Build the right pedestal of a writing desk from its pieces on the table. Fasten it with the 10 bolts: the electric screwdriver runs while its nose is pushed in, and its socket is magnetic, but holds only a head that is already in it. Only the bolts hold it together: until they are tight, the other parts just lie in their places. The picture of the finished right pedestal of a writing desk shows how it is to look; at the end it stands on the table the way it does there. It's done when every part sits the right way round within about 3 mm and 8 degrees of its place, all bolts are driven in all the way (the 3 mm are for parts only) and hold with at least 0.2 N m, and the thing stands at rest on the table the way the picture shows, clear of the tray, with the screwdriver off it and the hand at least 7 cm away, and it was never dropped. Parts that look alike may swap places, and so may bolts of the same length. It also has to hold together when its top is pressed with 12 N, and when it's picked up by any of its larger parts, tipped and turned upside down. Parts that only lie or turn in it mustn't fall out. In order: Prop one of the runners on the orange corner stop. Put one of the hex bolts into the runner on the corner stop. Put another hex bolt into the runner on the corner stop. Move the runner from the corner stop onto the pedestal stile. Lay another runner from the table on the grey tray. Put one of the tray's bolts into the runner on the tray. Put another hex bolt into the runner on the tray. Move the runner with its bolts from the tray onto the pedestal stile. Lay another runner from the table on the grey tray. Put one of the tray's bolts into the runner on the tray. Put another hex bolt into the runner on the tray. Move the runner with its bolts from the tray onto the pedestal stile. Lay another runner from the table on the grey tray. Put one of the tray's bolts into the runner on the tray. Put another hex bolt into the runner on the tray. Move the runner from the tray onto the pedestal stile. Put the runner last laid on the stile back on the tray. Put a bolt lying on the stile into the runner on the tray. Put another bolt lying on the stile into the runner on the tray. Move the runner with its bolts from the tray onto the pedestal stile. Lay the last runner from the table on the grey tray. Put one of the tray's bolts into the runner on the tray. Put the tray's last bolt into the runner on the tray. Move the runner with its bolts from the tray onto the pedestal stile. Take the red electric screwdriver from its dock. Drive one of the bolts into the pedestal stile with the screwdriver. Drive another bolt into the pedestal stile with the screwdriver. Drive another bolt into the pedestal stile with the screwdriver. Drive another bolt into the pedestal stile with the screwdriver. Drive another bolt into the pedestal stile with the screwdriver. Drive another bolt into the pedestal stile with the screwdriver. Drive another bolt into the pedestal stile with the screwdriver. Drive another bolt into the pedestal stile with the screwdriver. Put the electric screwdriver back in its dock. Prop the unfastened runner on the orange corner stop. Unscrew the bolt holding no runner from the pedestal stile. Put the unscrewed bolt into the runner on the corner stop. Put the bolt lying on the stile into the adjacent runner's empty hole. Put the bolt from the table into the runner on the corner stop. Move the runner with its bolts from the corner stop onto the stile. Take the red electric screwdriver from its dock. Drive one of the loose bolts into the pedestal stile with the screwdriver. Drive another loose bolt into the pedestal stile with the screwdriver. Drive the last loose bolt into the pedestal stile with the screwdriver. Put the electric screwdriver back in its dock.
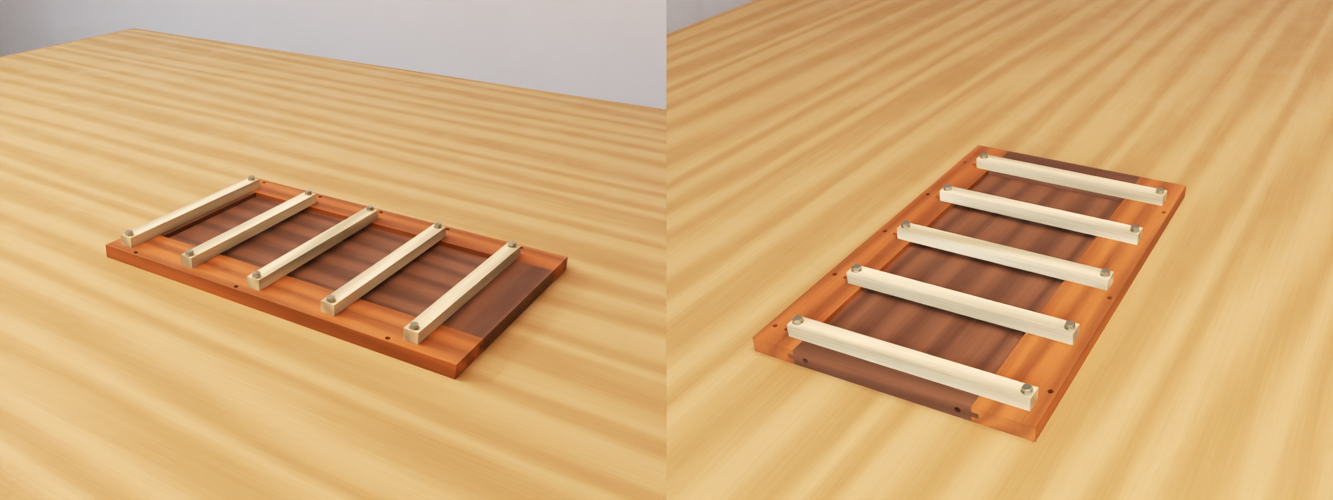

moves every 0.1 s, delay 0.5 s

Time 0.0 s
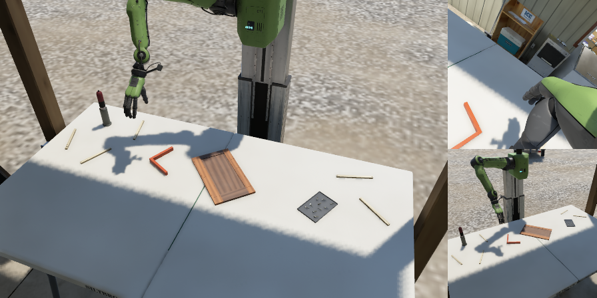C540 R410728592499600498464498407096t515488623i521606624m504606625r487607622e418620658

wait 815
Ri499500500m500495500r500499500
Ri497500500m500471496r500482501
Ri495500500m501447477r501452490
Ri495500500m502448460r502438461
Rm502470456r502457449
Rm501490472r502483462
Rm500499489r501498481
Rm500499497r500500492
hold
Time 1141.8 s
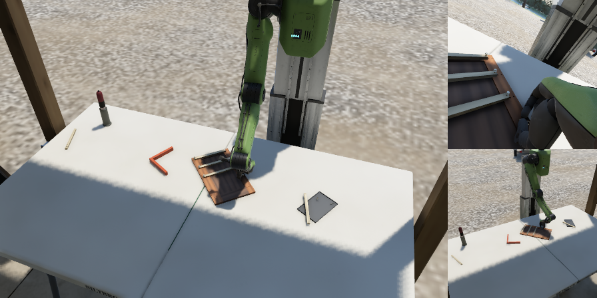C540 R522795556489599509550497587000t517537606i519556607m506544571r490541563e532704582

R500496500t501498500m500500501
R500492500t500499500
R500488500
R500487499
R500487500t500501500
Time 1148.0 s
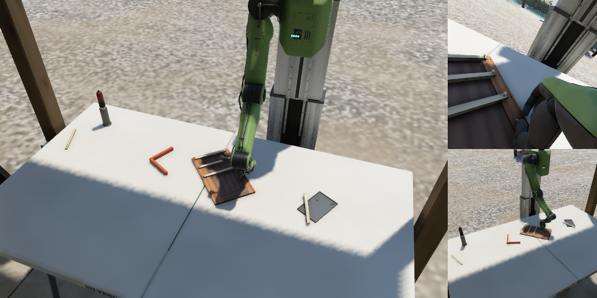C540 R523793555489599509550497586001t518535606i518559608m506544574r490541566e533704582

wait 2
R500501501
hold
R500501500
R500502500
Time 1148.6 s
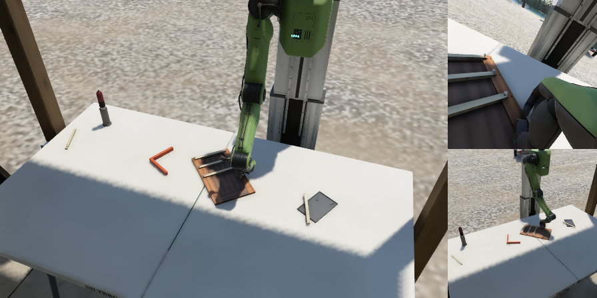C540 R523794555489599509550497586001t518535606i518559608m506544574r490541566e533704582

hold
R500501500
hold
R500501500
hold
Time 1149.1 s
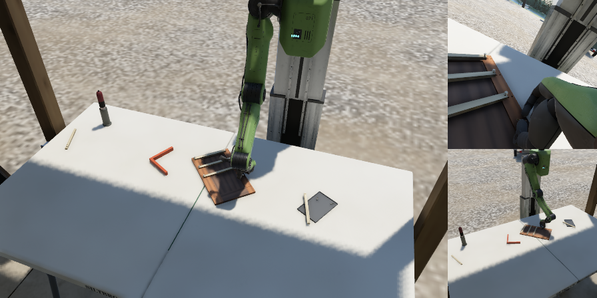C540 R523794555489599509550497586001t518535606i518559608m506544574r490541566e533704582

R500500500
Rt499499500
hold
hold
hold
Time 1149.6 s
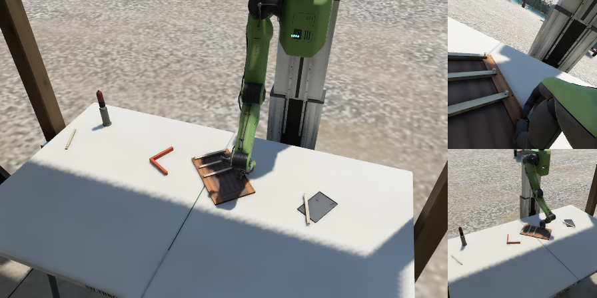C540 R523795555489599509550497586001t518535606i518559608m506544574r490541566e532703581

hold
hold
hold
hold
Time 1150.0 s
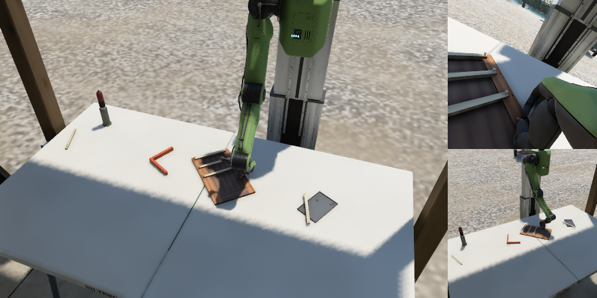C540 R523795555489599509550497586002t517535606i518559608m506544574r490541566e533703581

hold
hold
hold
hold
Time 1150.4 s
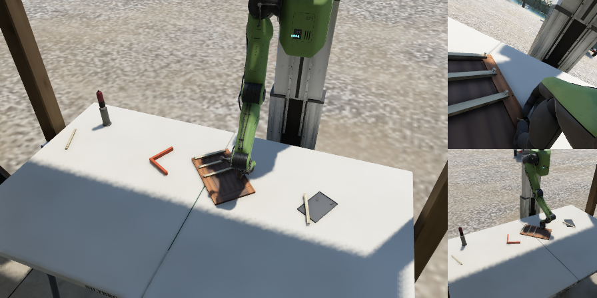C540 R523795555489599509550497586002t517534606i518559608m506544574r490541566e533703581

hold
hold
hold
hold
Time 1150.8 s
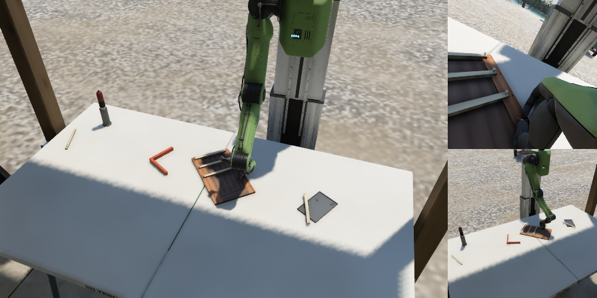C540 R523795555489599509550497586002t517534606i518559608m506544574r490541566e533703581

Rt500505500i500495500
hold
R501501499
Ri500495500
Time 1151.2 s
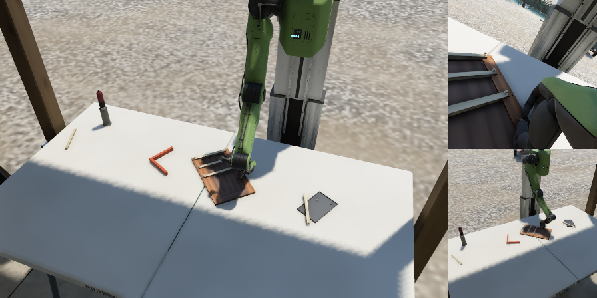C540 R523795555489599509550497586002t517534606i518559608m506544574r490541566e533703581

hold
Rt500498500i500499500
Rt500500499i500500499m500500499r500500499
Rt500502499i500499499m500500497r500500497
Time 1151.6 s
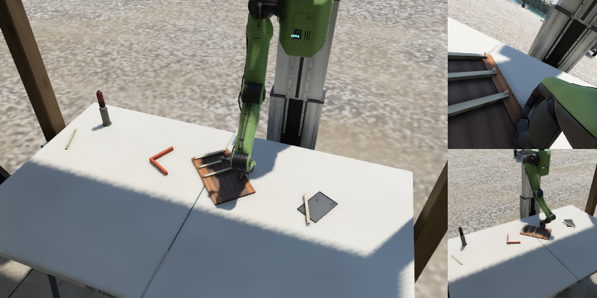C540 R523795555489599509550497586000t517538606i519555608m506544574r490541566e532703581

hold
Rm500500497r500500497
Rt500501500i500499500r500500499
Rt501498501i500503501m500500501r500500501
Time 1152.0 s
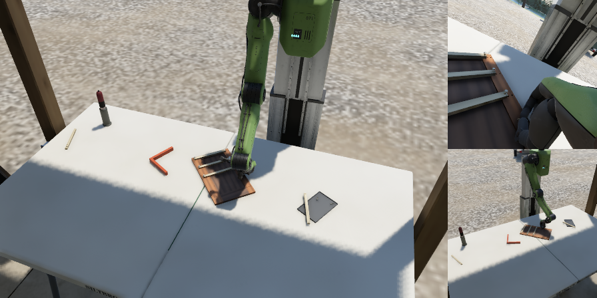C540 R523795555489599509550497586000t517539606i519552607m506544574r490541566e532703580

Rt500496501i499507501m500500503r500500503
Rt500495501i499508501m500500504r500500504
hold
Rt500497501i499504501
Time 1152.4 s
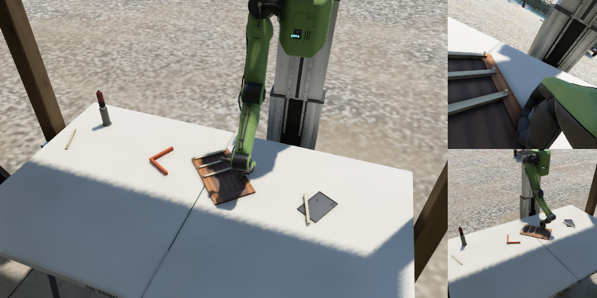C540 R523795555489599509550497586000t517540605i519552607m506544571r490541562e533703580

hold
Rt500498502
hold
hold
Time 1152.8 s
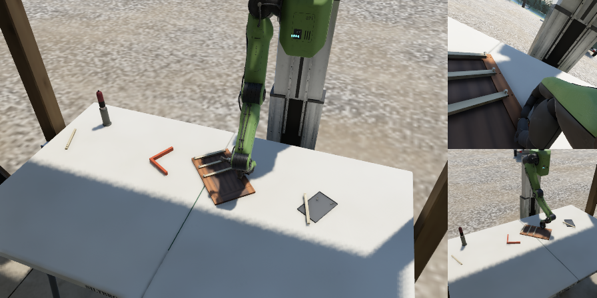C540 R523795555489599509550497586000t517537606i519557607m506544573r490541565e533703580

Rt500497501
hold
Rt500498501
R499500500
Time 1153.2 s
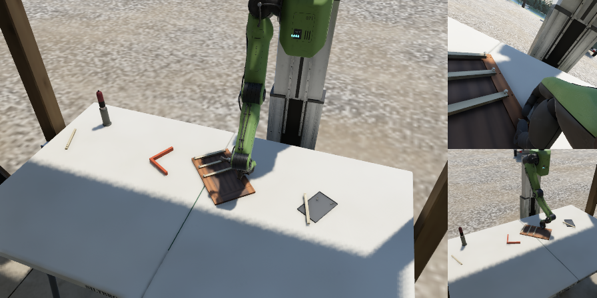C540 R523795555489599509550497586001t517535606i518560608m506544574r490541566e533703580

Rt500502499i500498499m500500499r500500499
R498500501t501505498i501495498m500500497r500500497
R499501501t501506497i501494497
Rt500499501i500501501m500499500r500499500
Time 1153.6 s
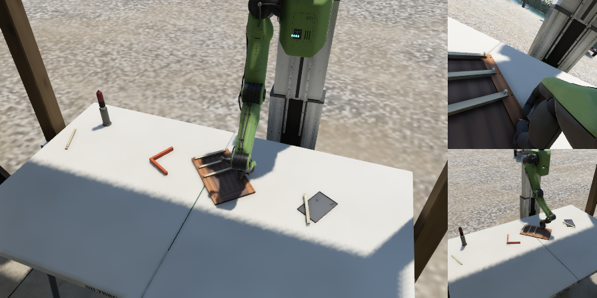C540 R523795555489599509550497586003t518534606i518560608m506544574r490541566e533703580

Rm500500502r500499502
Rr500500502
hold
Rt499498501m500500501
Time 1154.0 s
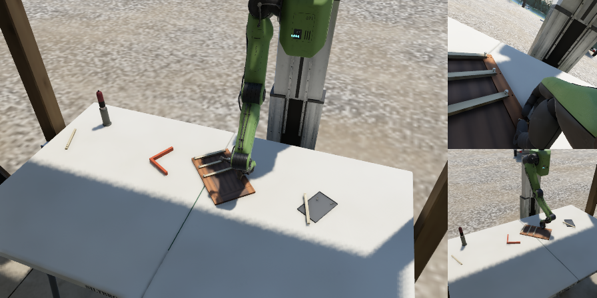C540 R522795555489599509550497586000t518537605i519557607m506544572r490541564e532703581

R500501500
Rt500503501i500496501
Rt500504500i500495500
Rt500504500
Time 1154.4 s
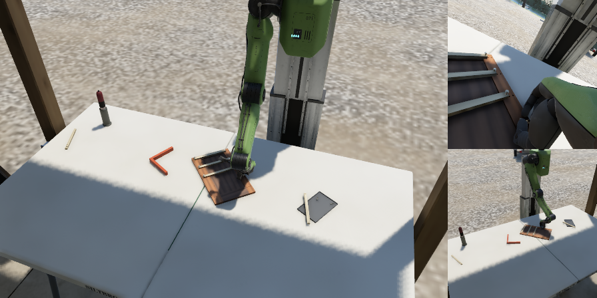C540 R522795555489599509550497586000t518536606i519559608m506544574r490540566e532703581

Ri501495500
Rt500502500
Rt500500501i500500501
Rt500500499i500499499m500500499r500500499
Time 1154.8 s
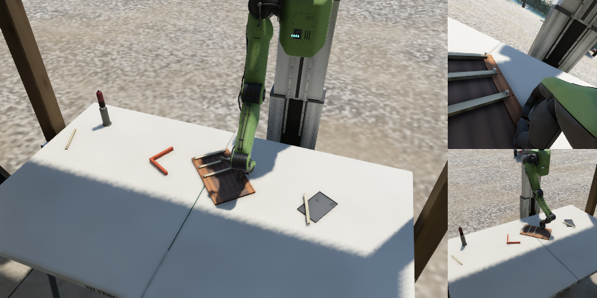C540 R522795555489599509550498586000t518538606i519556608m506543574r490540566e532703580

Rt500501499i500498499m500500497r500500497
hold
Rm500500497r500500497
Rr500500499
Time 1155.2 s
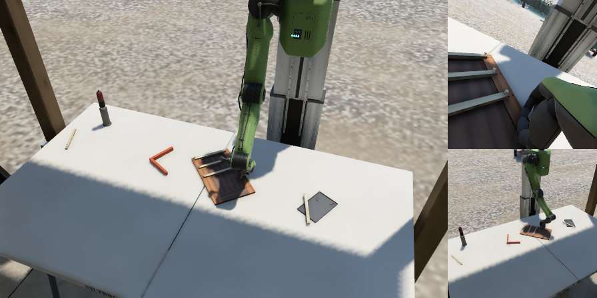C540 R522795555489599509550497586000t518540606i519552608m506544574r490540566e532703580

Rt500501500i500500499m500500501r500500501
Rt500499500i500502500
Rt500497500i500503500
Rt500494500i499506500m500500501r500500501
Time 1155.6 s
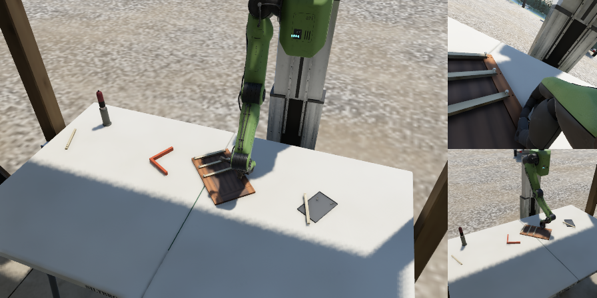C540 R522795555489599509550497586000t518539606i519551607m506544571r490540563e532703580

Rt500495501i499506500
Ri499506501
Rt500498501
hold
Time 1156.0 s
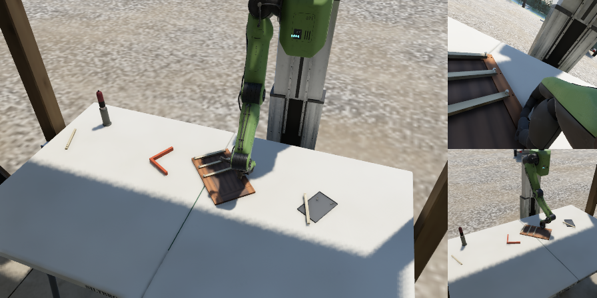C540 R522795555489599509550497586000t518539605i519552607m507544572r490540564e532703580

hold
Rm500500502r500500502
Rt500502500i500498500m500500501r500500501
Rt501505498i501495498m500500497r500500498
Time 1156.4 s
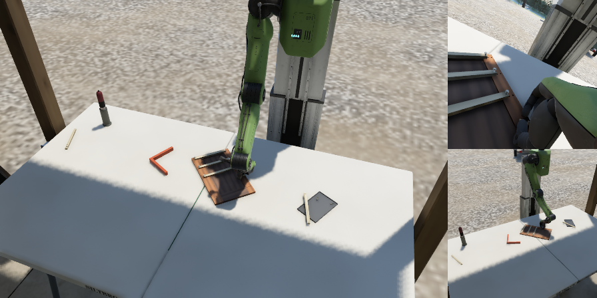C540 R522795555489599509550497586002t518535605i518559607m507544573r490540564e532703580

Rt501506498i501494498
Rt500504499i500497499r500500497
R500495498501500500500t499496502i499504502m500500503r500500503
R499490497503500499500m500500502
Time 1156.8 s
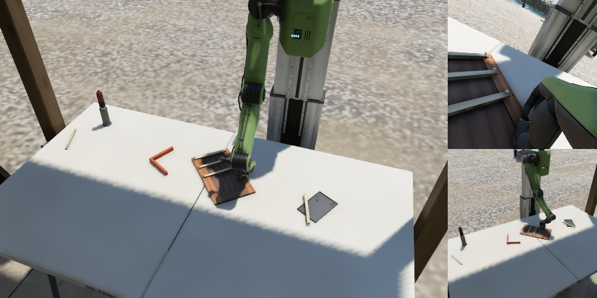C540 R522795555489599509550497586002t518534606i518559607m507543574r490540566e532703580

R501503501499500500500m500500503r500500503
hold
Ri500501500
hold
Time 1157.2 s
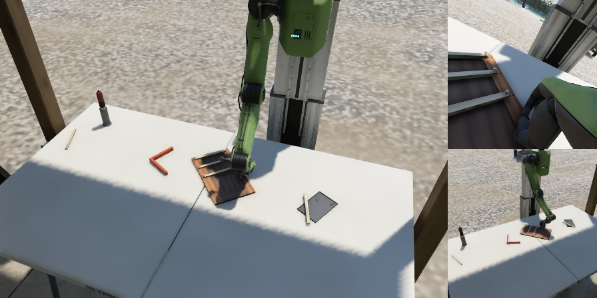C540 R522794555489599510550497586000t518539604i519555606m507543571r490540563e532703580

Rt500500501
hold
Ri499501501
hold
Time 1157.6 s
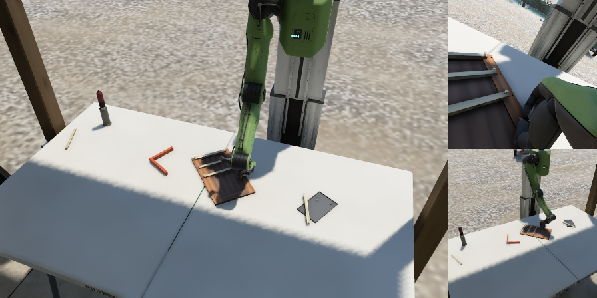C540 R523795555489599509550498586001t517535606i518558607m507543574r490540566e532703581

Rt500499502
hold
Ri500501501
Rt500499501
hold
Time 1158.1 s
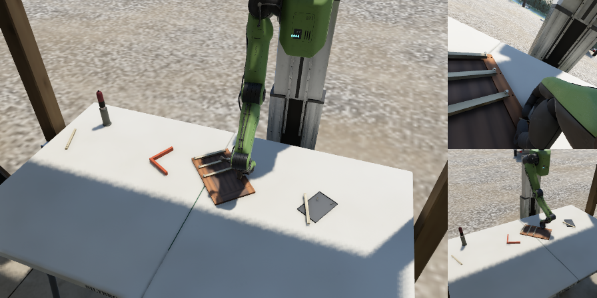C540 R523795555489599509550498586001t517535606i518559607m507543574r490540566e532703581

hold
hold
hold
Rt500498501
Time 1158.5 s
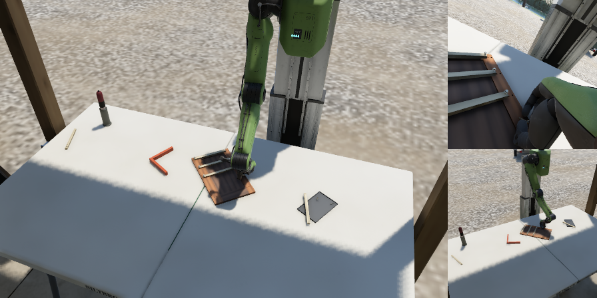C540 R523795555489599509550498586001t518535606i518559608m507543574r490540566e533703581

hold
hold
hold
hold
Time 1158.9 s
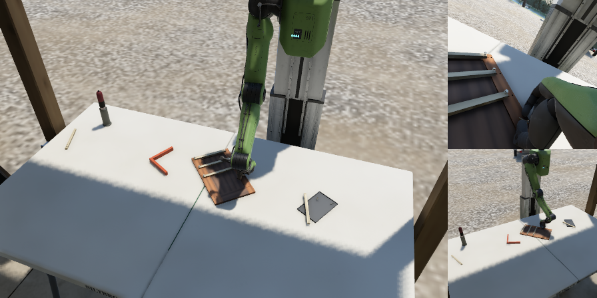C540 R523795555489599509550498586001t518535606i518559608m507543574r490540566e533703581

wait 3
Rt499500500
hold
Rt500501500i499500500
hold
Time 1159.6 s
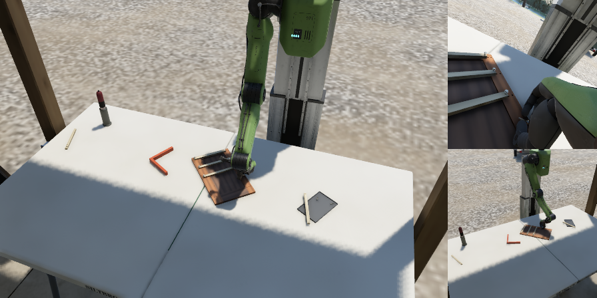C540 R523795555489599509550498586003t518534607i518559608m507543574r490540566e533703581

hold
hold
hold
hold
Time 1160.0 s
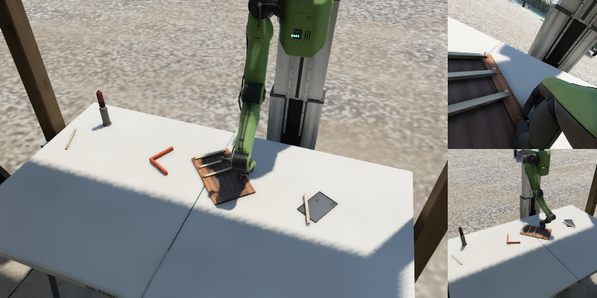C540 R523795555489599509550498586002t517534606i518559608m507543574r490540566e533703581

hold
hold
hold
hold
hold
